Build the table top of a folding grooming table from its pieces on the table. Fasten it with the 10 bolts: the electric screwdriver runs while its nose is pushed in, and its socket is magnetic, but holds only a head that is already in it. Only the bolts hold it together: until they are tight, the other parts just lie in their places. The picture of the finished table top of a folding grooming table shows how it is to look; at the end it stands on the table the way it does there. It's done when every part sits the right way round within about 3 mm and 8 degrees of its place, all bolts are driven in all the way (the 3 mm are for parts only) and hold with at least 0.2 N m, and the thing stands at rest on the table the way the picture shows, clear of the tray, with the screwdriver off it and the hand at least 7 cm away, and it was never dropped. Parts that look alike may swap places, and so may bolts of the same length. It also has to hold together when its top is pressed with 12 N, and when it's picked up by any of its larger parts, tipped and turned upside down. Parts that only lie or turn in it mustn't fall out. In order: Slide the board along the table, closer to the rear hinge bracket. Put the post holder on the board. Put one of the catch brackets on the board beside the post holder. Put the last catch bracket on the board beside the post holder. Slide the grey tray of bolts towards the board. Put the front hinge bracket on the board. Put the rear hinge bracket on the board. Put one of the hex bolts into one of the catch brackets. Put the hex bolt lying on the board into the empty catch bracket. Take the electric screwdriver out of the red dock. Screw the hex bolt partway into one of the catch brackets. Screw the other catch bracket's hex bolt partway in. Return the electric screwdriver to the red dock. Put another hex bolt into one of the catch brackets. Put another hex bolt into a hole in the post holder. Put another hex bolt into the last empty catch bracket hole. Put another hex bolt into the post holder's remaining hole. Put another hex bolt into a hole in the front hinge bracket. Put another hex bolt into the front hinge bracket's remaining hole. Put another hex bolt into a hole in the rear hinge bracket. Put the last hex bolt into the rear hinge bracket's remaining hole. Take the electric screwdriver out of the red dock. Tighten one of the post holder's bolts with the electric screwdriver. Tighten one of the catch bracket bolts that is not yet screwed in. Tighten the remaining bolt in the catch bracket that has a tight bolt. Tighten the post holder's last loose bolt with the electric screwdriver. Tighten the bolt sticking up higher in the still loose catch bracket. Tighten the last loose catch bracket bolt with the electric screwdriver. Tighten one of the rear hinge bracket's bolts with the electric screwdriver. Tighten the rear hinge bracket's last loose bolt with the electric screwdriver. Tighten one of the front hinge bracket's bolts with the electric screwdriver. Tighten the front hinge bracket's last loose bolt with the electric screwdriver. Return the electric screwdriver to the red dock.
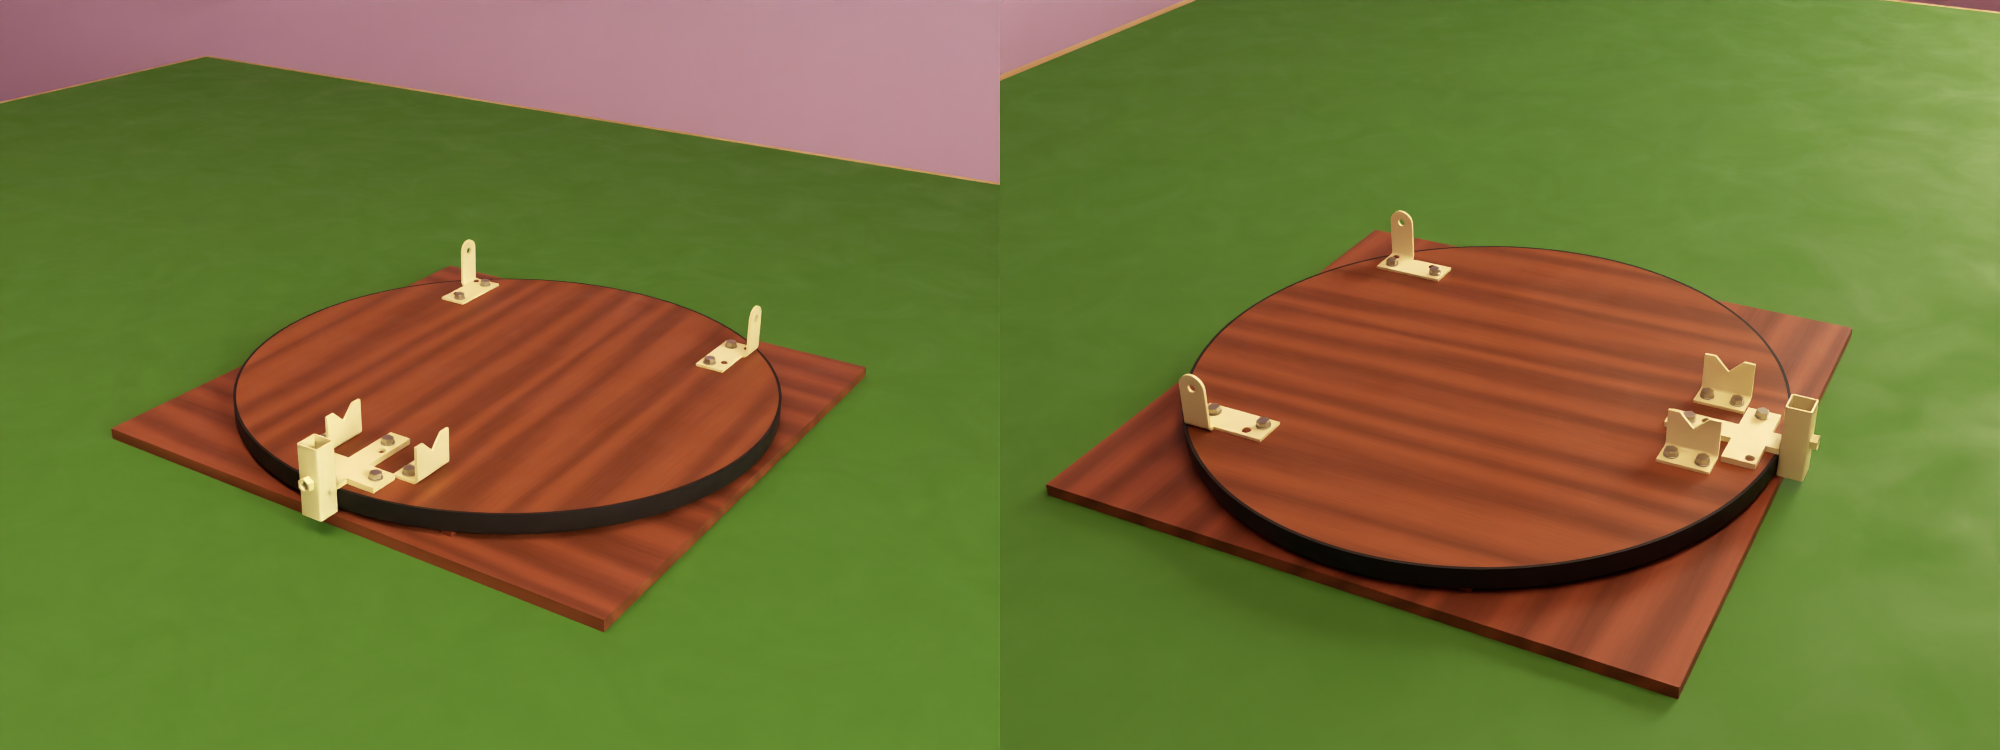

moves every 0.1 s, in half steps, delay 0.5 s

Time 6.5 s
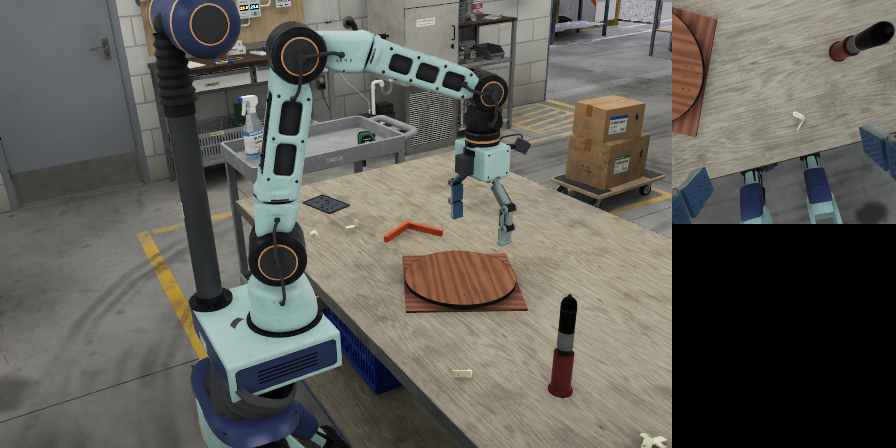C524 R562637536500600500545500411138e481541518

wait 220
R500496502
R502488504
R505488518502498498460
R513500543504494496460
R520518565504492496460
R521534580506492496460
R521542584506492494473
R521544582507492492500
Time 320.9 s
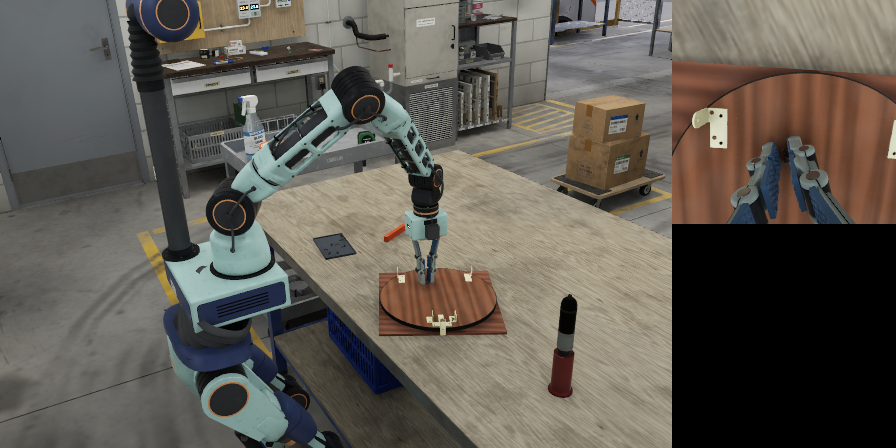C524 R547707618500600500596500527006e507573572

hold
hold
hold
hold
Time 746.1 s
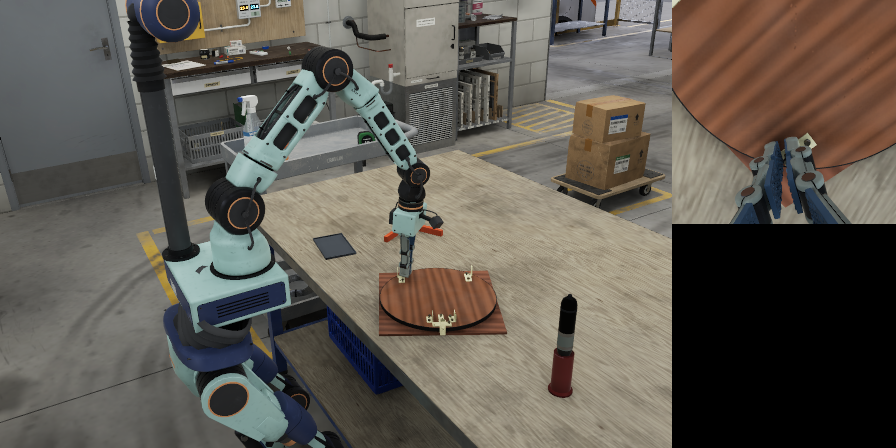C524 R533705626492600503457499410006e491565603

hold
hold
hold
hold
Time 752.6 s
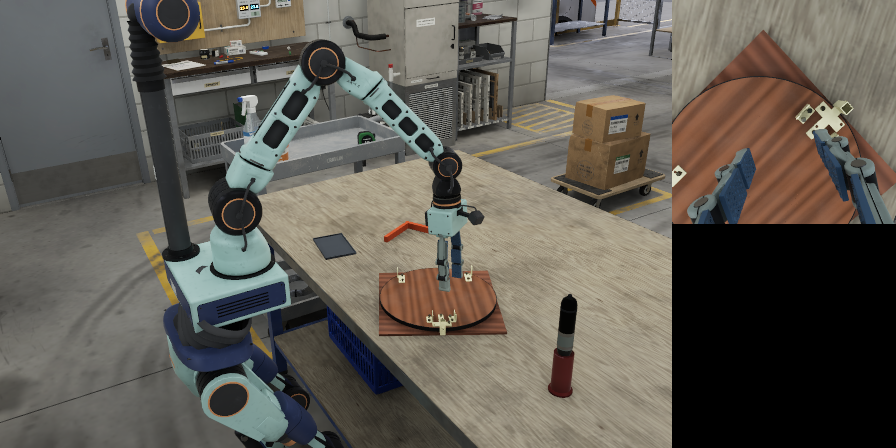C524 R558688581505600493447497415063e489558586

R543478419495506492500
R542478417495506492500
R541476419495506492500
R541476419495506492500
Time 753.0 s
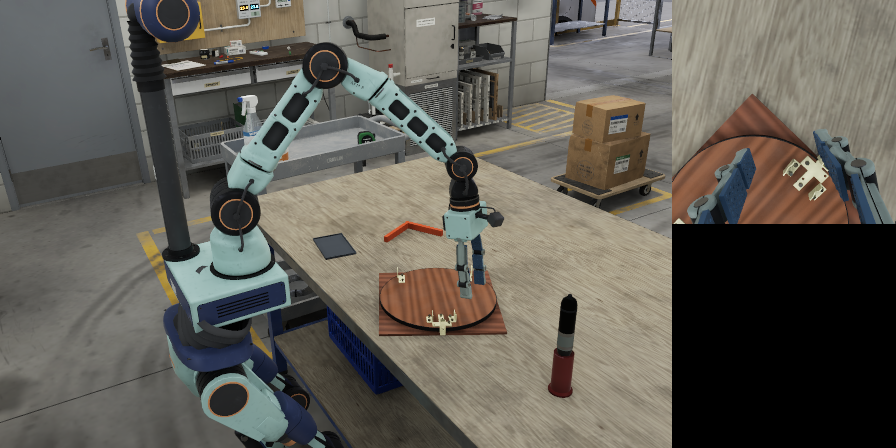C524 R567683563510599489444497417064e491559581

R543478421495504490500
R541478423495504490500
R537478428497506492500
R528482446496504494500
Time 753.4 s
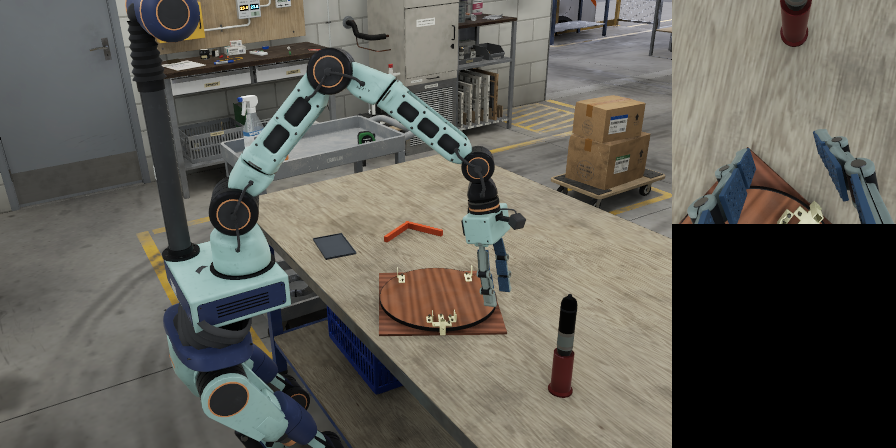C524 R576678545515598485440497420064e494561575

R518490465
R509494485
hold
hold
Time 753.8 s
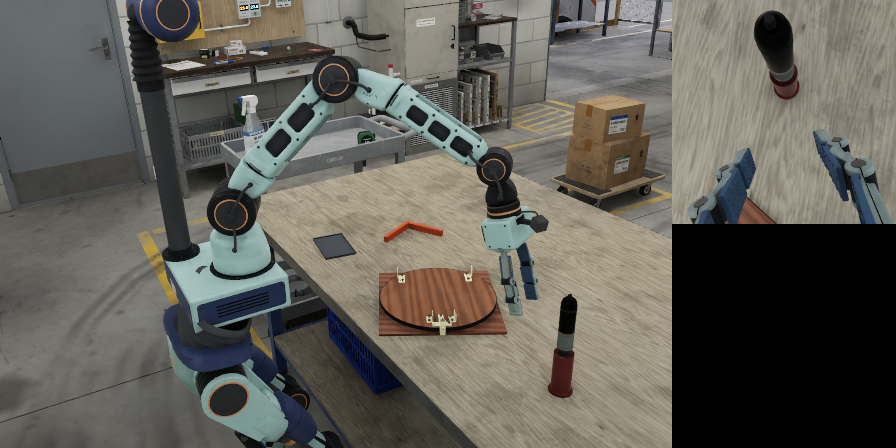C524 R585673528521596481437498422063e498564569

hold
hold
hold
hold
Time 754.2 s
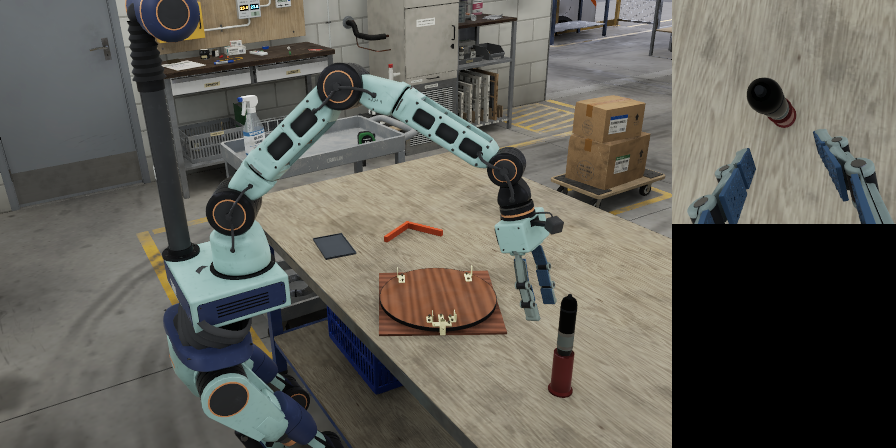C524 R590670519523595480436499423064e500567565

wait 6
R504502498
R508506495
R515510487
R523514481
R530516476
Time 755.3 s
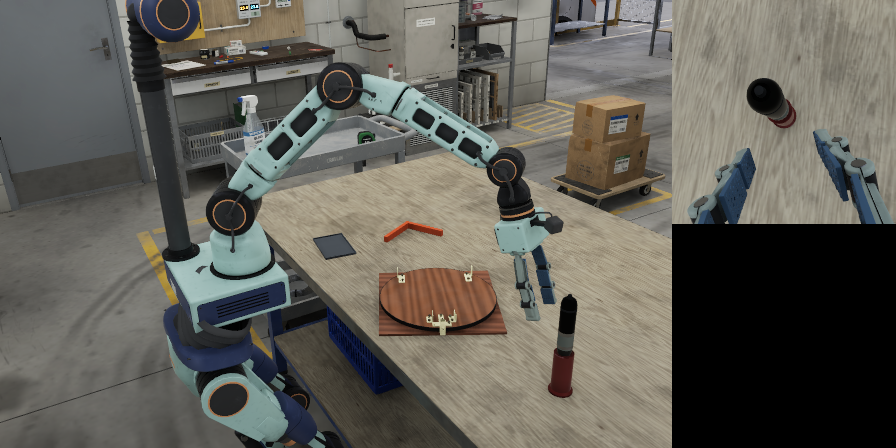C524 R590670520523595479436499423064e500566565

R530516474
R528512476
R523508479
R517506485
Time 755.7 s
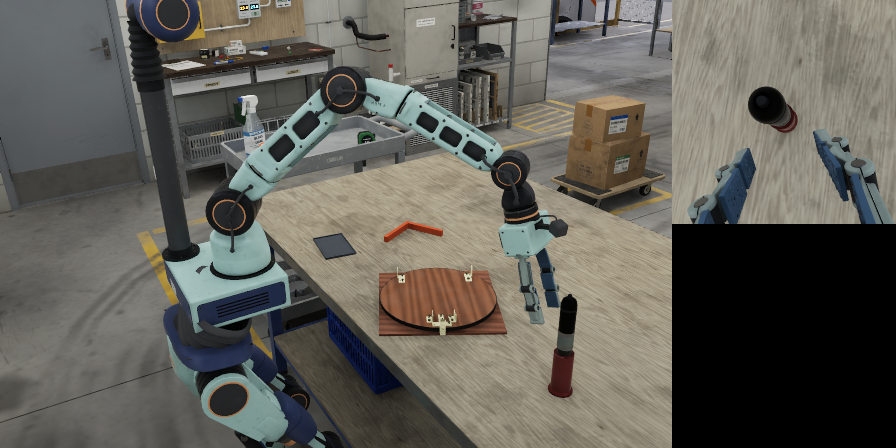C524 R592671518523595479436499424064e502568564

R511502491
R506500494
hold
hold
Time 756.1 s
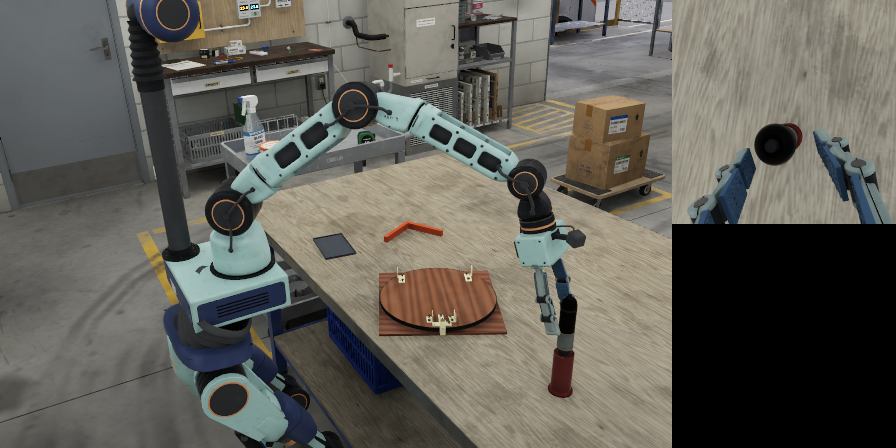C524 R598674513523595480436499423064e507575560

R500498500500502498460
R500498500500502498460
R500500500500500500460
R500502500500500500470
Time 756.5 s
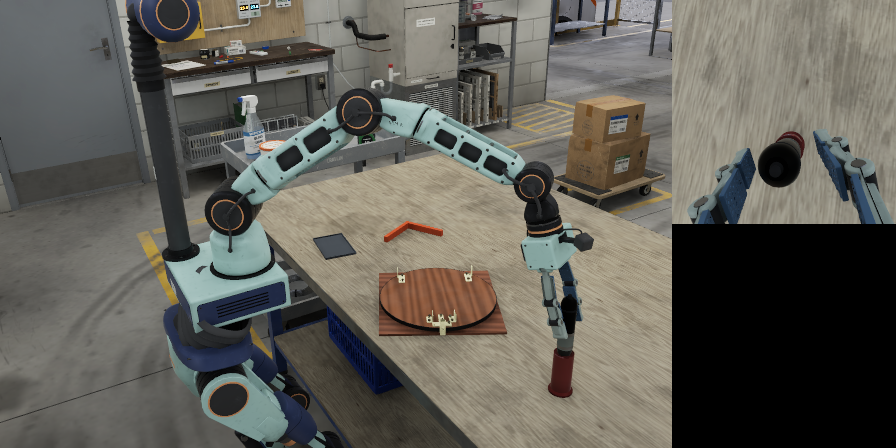C524 R600675511523595479436499423063e509578559

R500500500500500500500
hold
hold
hold
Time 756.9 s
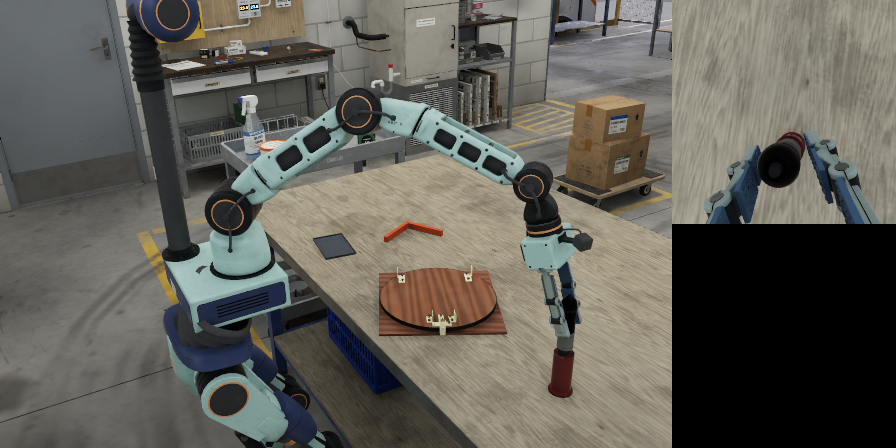C524 R600675511523595479435500424038e509578559

hold
hold
hold
hold
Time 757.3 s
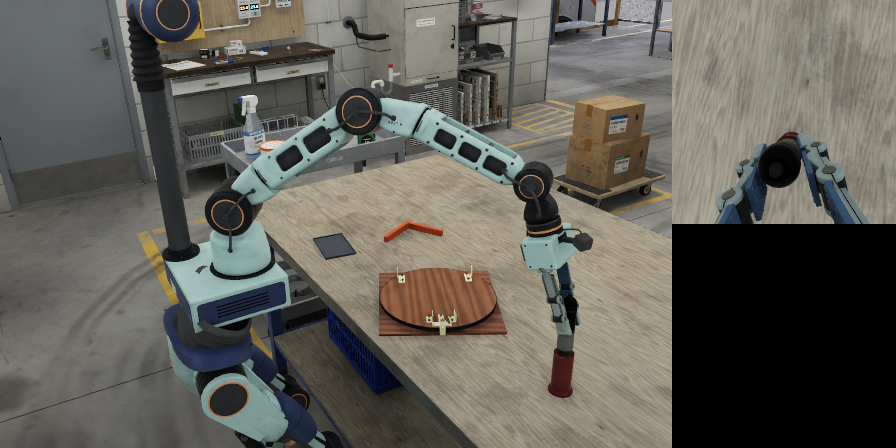C524 R600675511523595479435499424030e509578559

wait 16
R500494500
R500484500
R500462500
R500442500
R500428500
R500420500
R498422500
R500422500
R491438511500504500500
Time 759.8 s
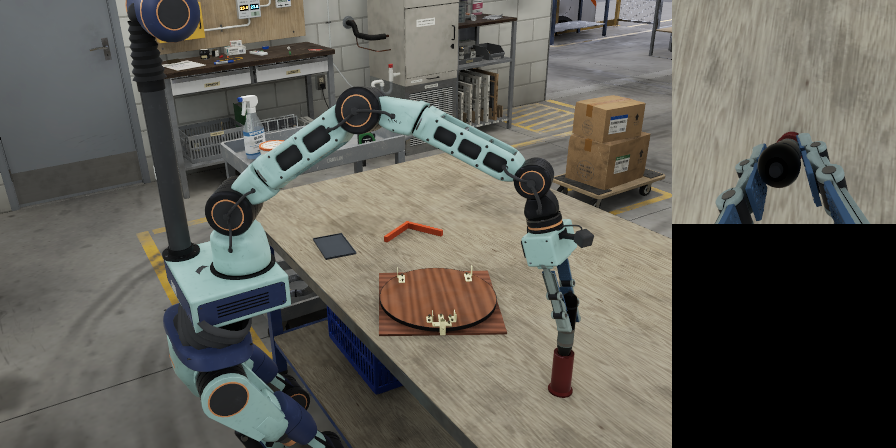C524 R600671511523595479435499424030e508577559

R476458528500508500500
R459484549500514502500
R446504567500520502500
R439518572502522502500
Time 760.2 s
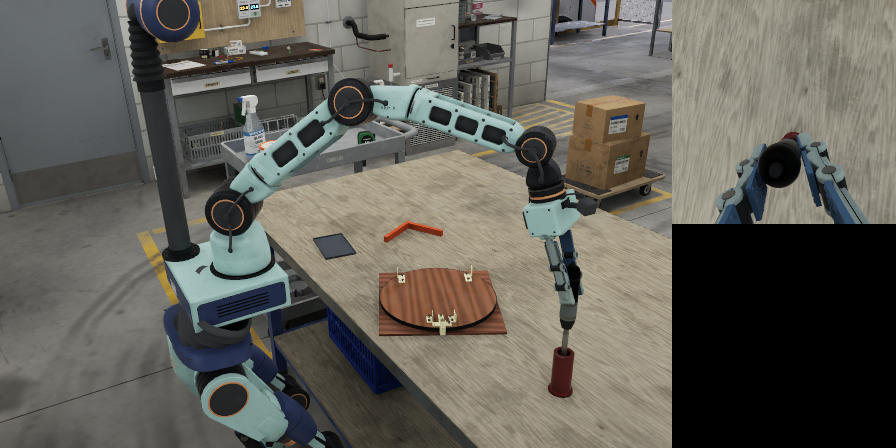C524 R600655511523595479435499424030e505573559

R437520574502522502500e455458543
R437518574502522502500
R439518574502522502500
R439518572502522502500
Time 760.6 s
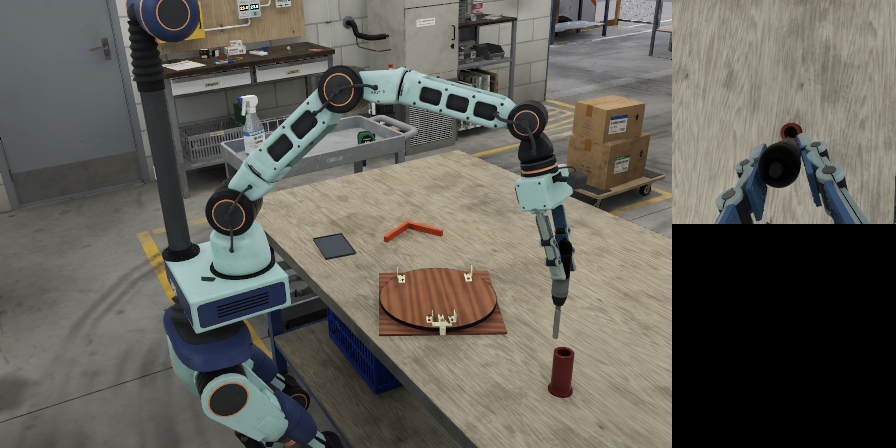C524 R595646516522595478431499428030e500566564

R439518572500520502500
R437518574500522502500
R439516576500522502500
R437518576500522502500
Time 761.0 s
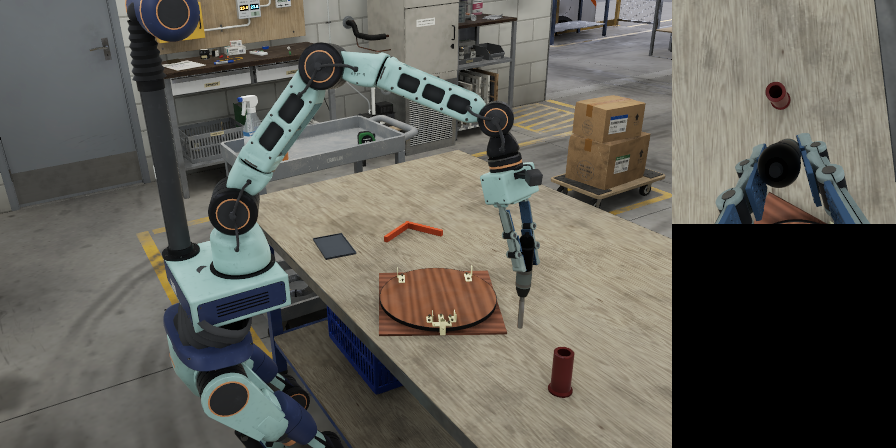C524 R582651532518595475420500440030e490557574

R435518576500522500500
R437520574500522500500
R441518570500520500500
R454516559500516502500
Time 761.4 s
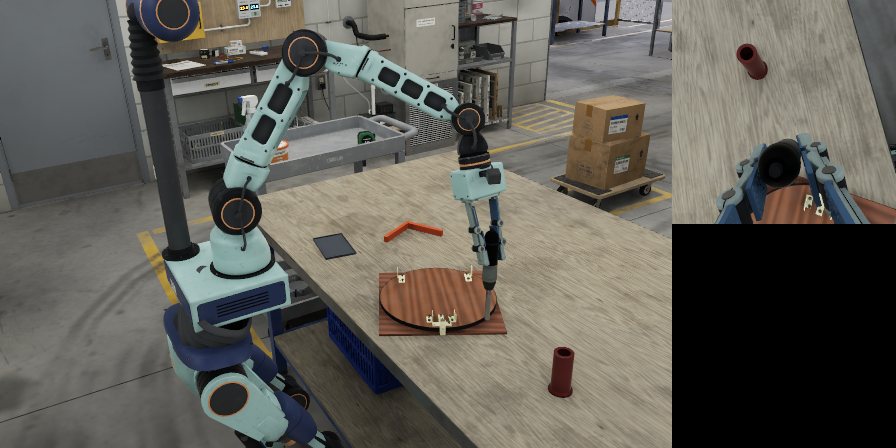C524 R569655548514595473411500454030e481552583

R467510540500512502500
R483504521
R494500506500502500500
hold
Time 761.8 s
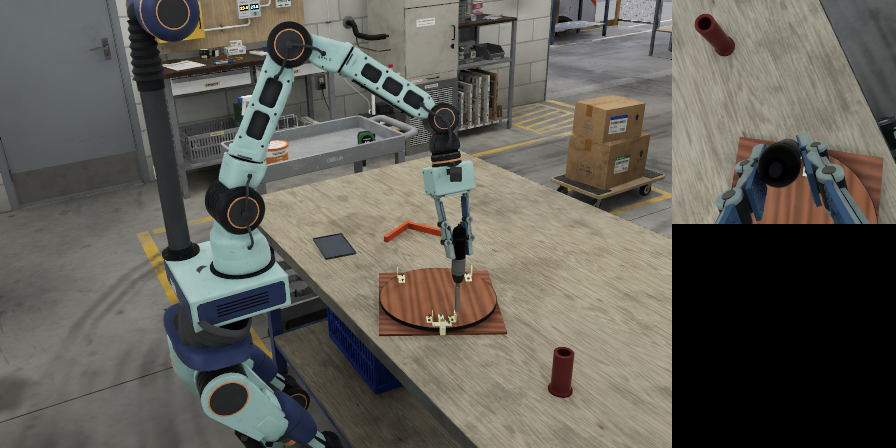C524 R555659564510595471405500469030e473549589

hold
hold
hold
hold
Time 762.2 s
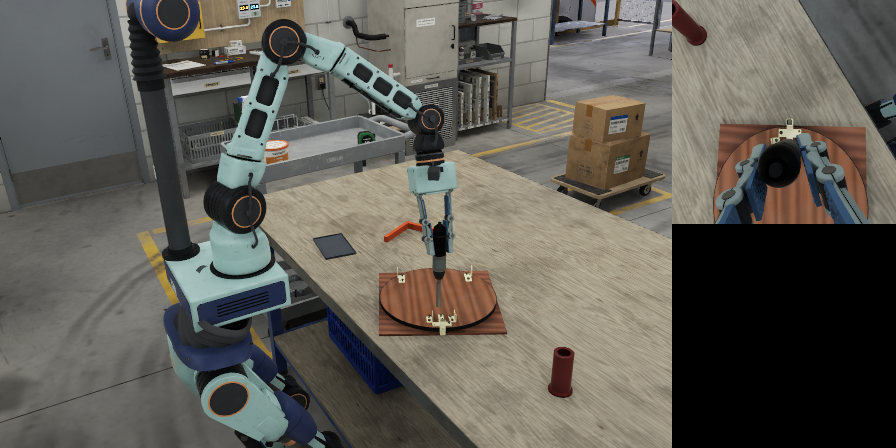C524 R548662574506595469403499478030e469548592

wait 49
R504498496
R511500491
R519502481
R524506475
R522510477
R515514485
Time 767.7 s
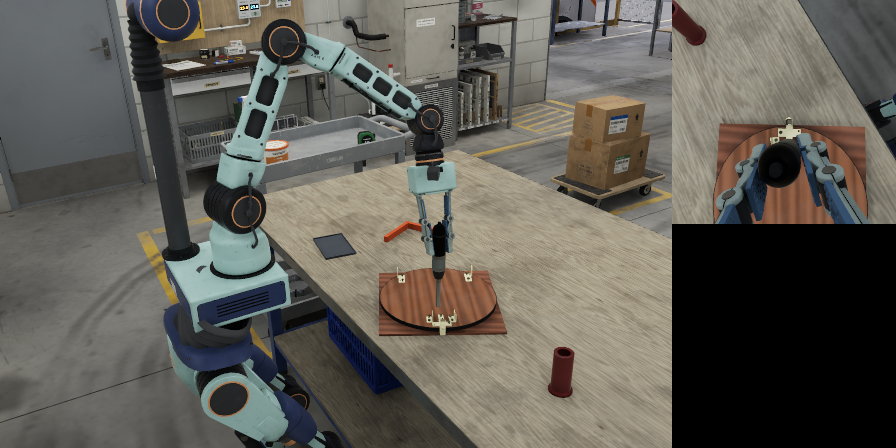C524 R548662574506595469402500478030e469548592

R509518493
R504522498
R500520500
R498512502
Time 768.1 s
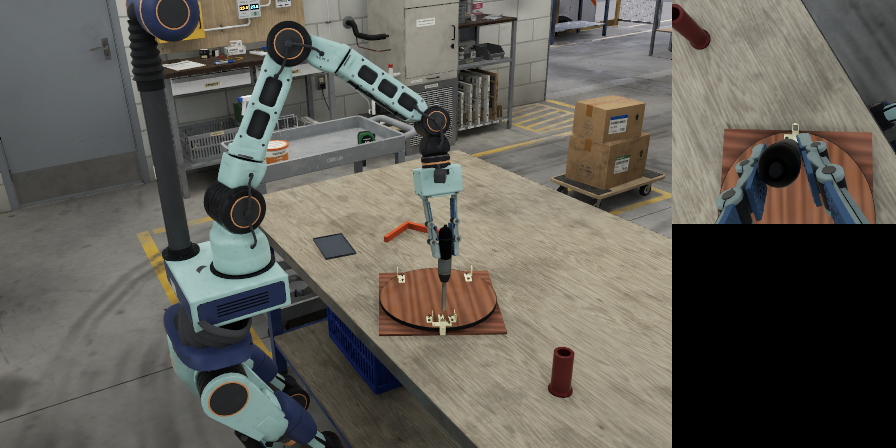C524 R552663570506595470402499478030e473549592

R498506502
R500506500
R500508500
R502510500
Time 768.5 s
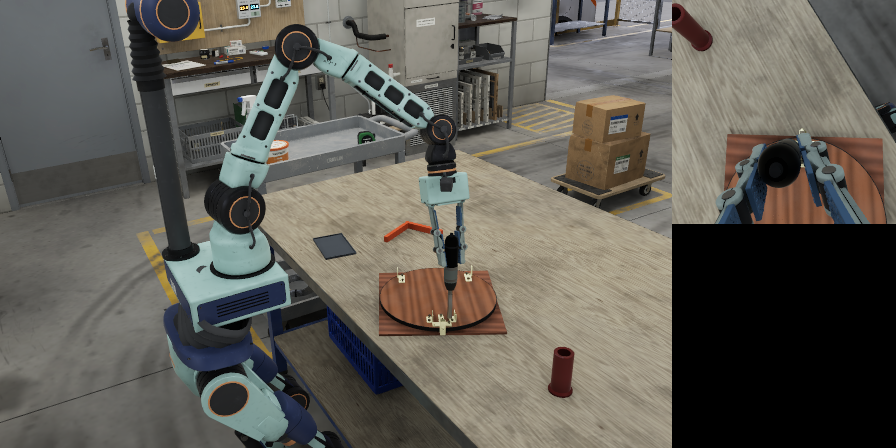C524 R554667568506595469402499478030e476551593

R500510502
R500510502
R502512500
R500510500
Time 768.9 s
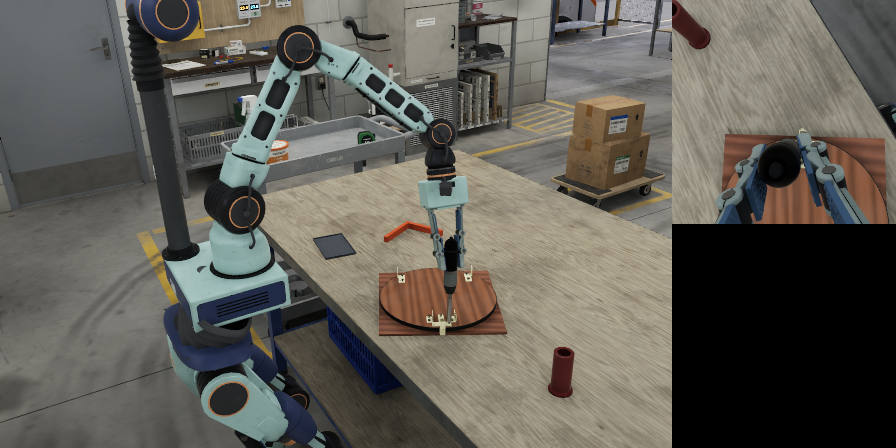C524 R554669568506595469402499478030e477552594

R500512500
R500512500
R500512500
R500514500
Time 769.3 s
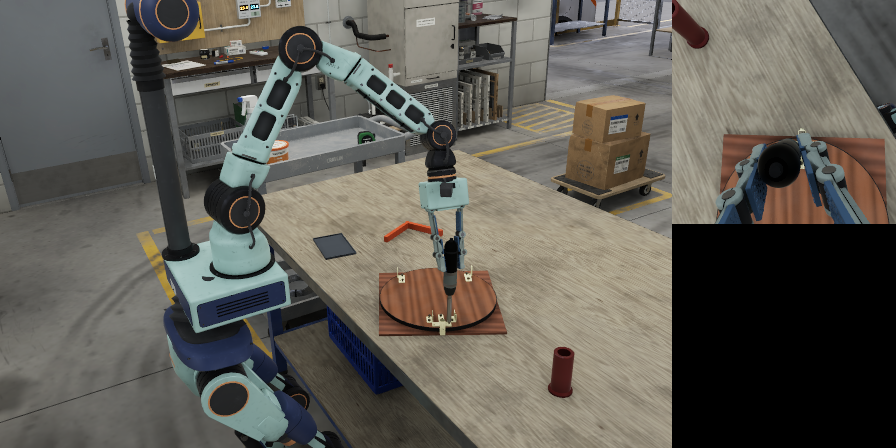C524 R554670568506595469403499478030e478552594

hold
hold
hold
hold
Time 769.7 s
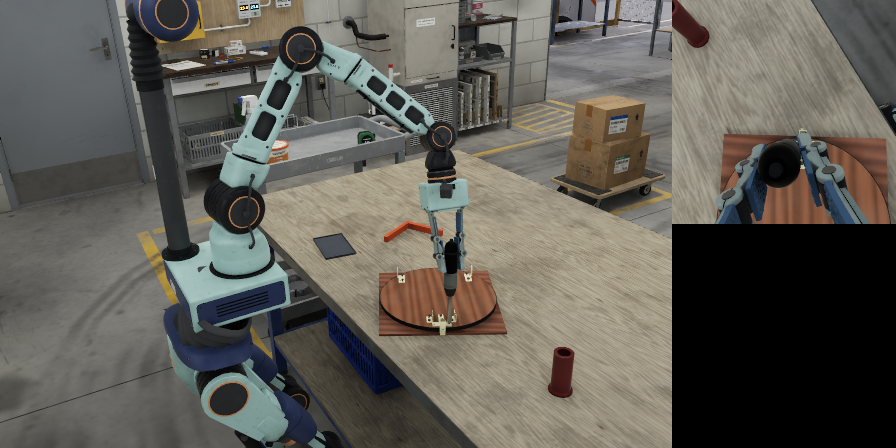C524 R554671568506595469403499478030e478553594

hold
hold
hold
hold
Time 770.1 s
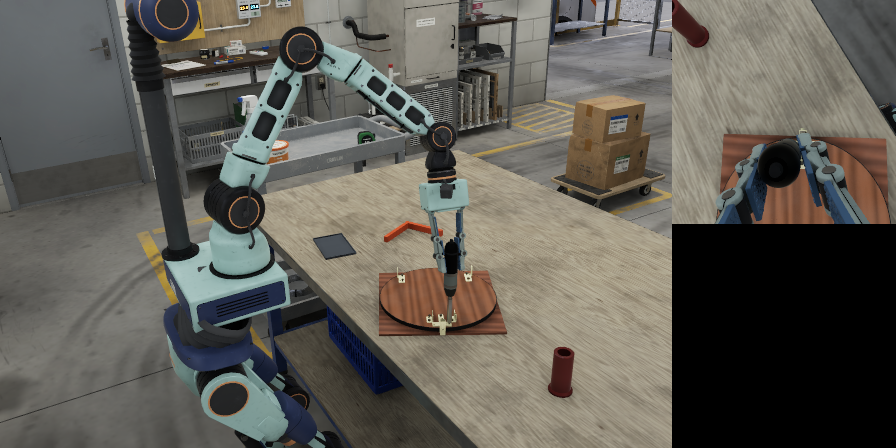C524 R554671568506595469403499478030e478553594

hold
hold
hold
hold
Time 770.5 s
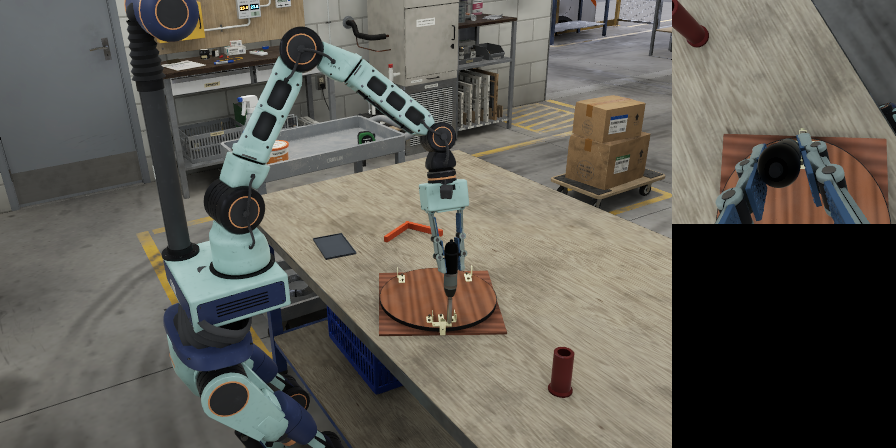C524 R554671568506595469403499478030e478553594

hold
hold
hold
hold
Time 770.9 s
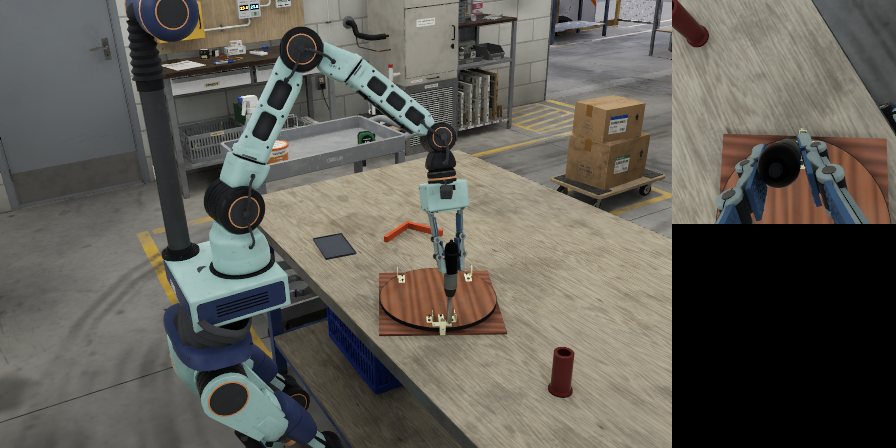C524 R554671568506595469403499478030e478553594

hold
hold
hold
hold
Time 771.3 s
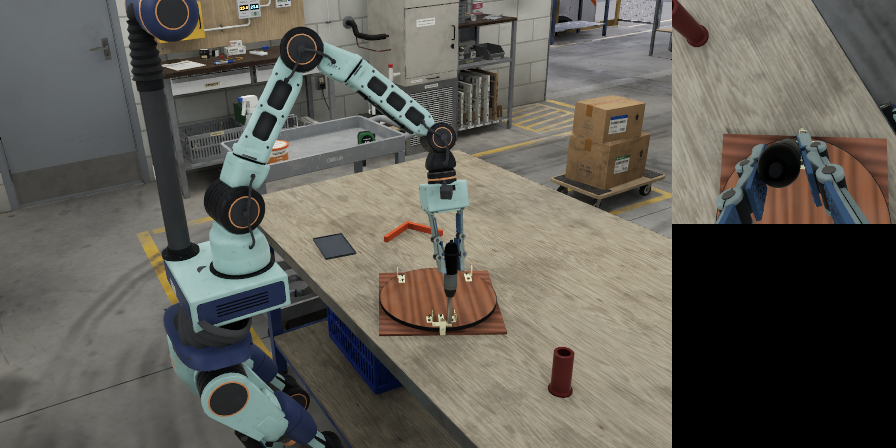C524 R554671568506595469403499478030e479553594

hold
hold
hold
hold
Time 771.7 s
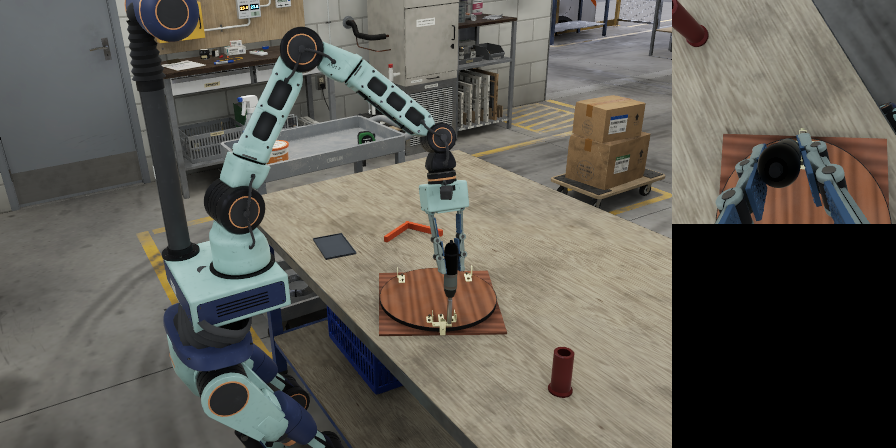C524 R554671568506595469403499478030e479553594

hold
hold
hold
hold
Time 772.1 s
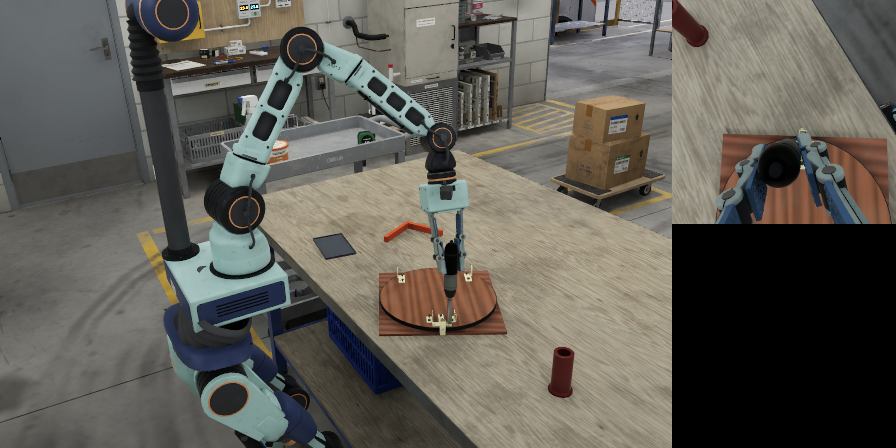C524 R554671568506595469403499478030e479553594

hold
hold
hold
hold
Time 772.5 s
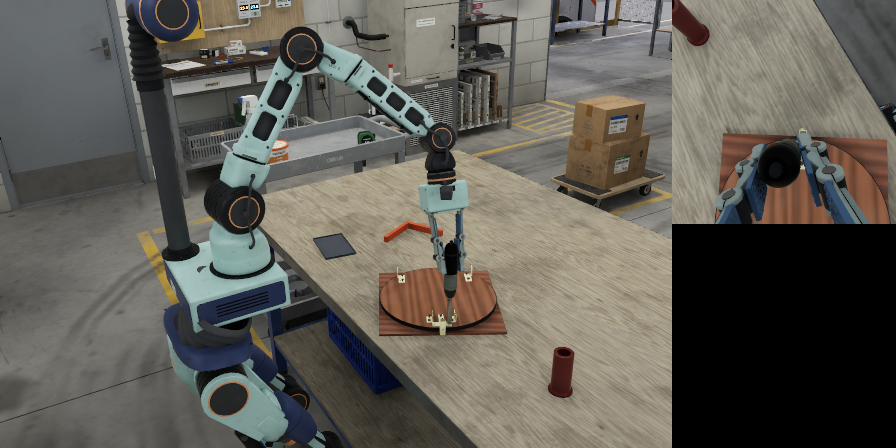C524 R554671568506595469403499477030e478553594

hold
hold
hold
hold
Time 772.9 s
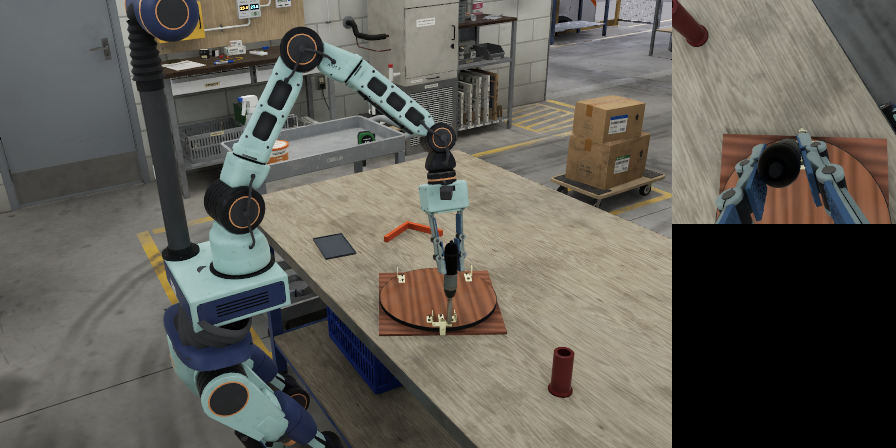C524 R554671568506595469403499478030e479553594

R500506500
R500502500
R500500500
R500496500
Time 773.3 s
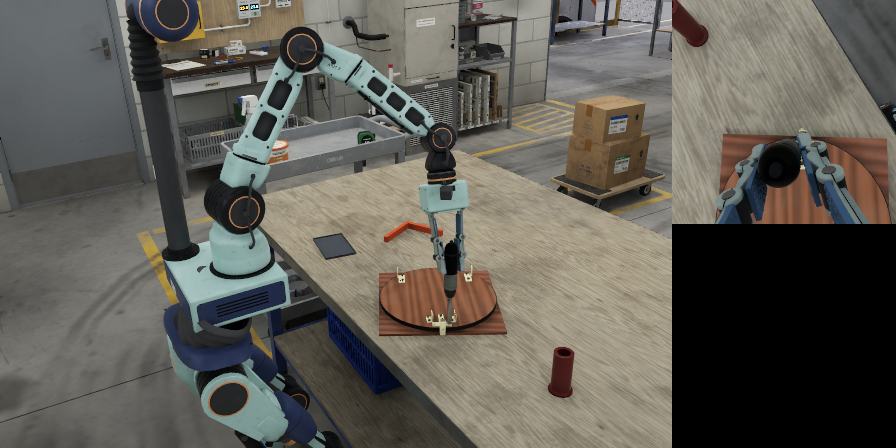C524 R554671568506595469403499478030e479553594

R500494500
R500492500
R500490500
R500488500
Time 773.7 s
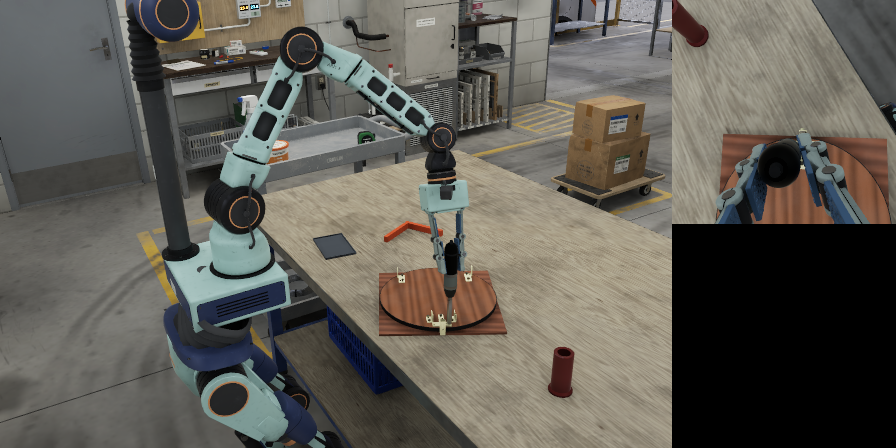C524 R554671568506595469403499478030e478553594

R498492500
R500494500
R500496500
R500496500
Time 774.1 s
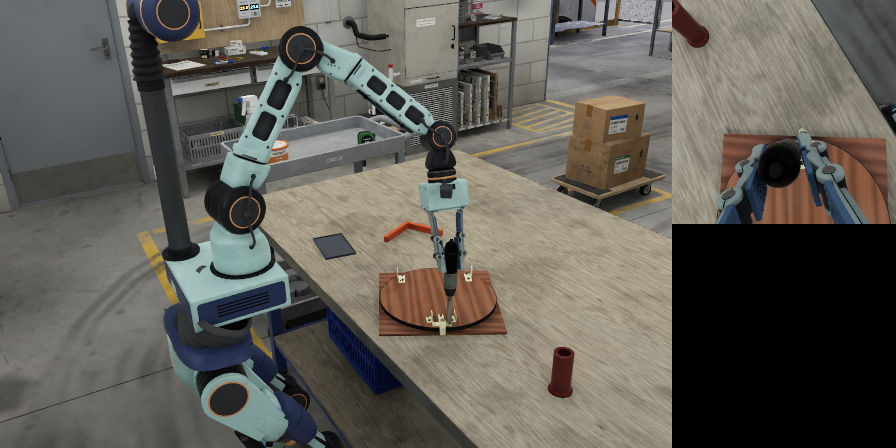C524 R554670568506595469402499478030e478552594

hold
hold
hold
hold
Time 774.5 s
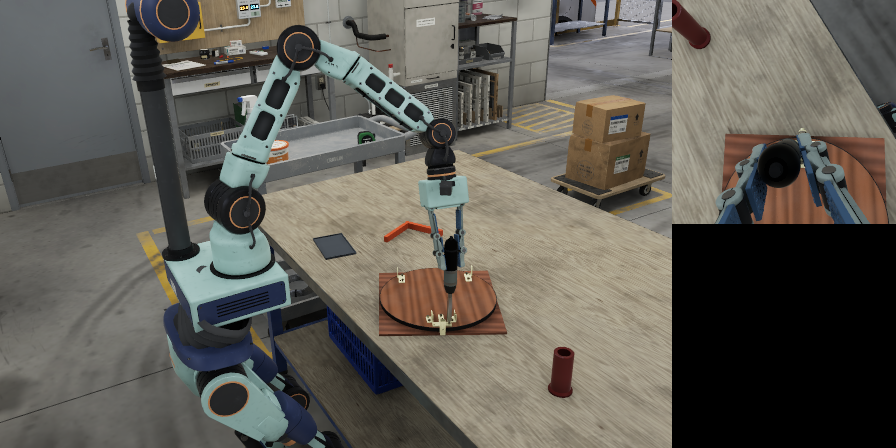C524 R554669568506595469402500478030e477552594

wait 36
R502488504
R505478508
R511482521
R514494529
R511500523
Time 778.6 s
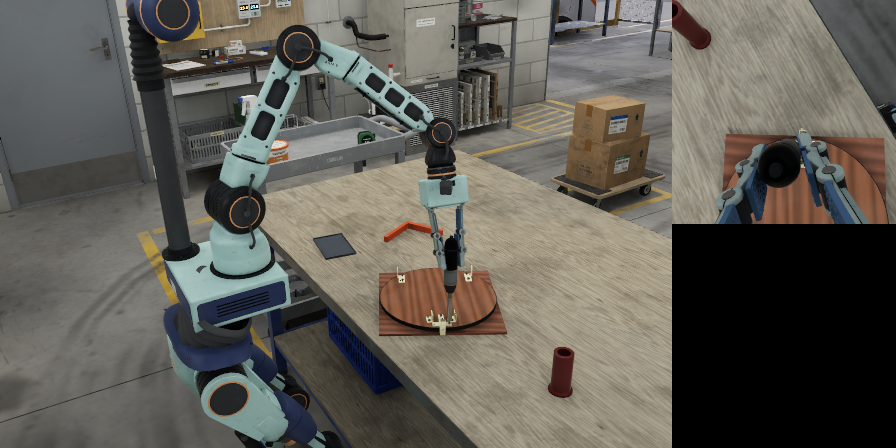C524 R554668568506595469402500478030e477552593

R505500510
hold
hold
hold
